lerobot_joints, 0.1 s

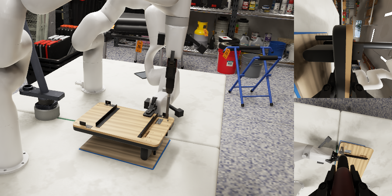R joints 12 17 27 88 -10 80 33, 509 -25 281, -2 -6 -100, 14 -99 6, 33. L joints 9 38 6 123 95 82 -72, 442 -23 86, -13 -99 -3, 0 -3 100, 23. Camera 670 -1010 610, -22 89 -40, 96 26 5
{"right_j1.pos": 12.3, "right_j2.pos": 17.1, "right_j3.pos": 27.3, "right_j4.pos": 87.9, "right_j5.pos": -9.9, "right_j6.pos": 80.0, "right_j7.pos": 33.1, "right_grip.pos": 37, "left_j1.pos": 9.3, "left_j2.pos": 38.2, "left_j3.pos": 6.5, "left_j4.pos": 123.3, "left_j5.pos": 94.6, "left_j6.pos": 82.1, "left_j7.pos": -71.8, "left_grip.pos": 26}

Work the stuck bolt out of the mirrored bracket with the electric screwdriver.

{"right_j1.pos": 11.8, "right_j2.pos": 16.6, "right_j3.pos": 27.4, "right_j4.pos": 89.0, "right_j5.pos": -9.2, "right_j6.pos": 78.9, "right_j7.pos": 32.7, "right_grip.pos": 0, "left_j1.pos": 9.7, "left_j2.pos": 37.6, "left_j3.pos": 6.4, "left_j4.pos": 123.5, "left_j5.pos": 94.6, "left_j6.pos": 81.0, "left_j7.pos": -71.5, "left_grip.pos": 0}
